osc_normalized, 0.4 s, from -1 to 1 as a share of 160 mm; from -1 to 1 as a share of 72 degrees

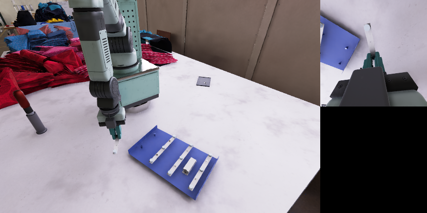R 279 -210 84, 0 0 -100, -46 -89 0, 12. Camera 772 -308 553, -69 44 -58, 56 83 -3

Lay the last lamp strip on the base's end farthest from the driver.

[0.210, 0.453, -0.061, -0.002, 0.005, -0.387, 0.92]
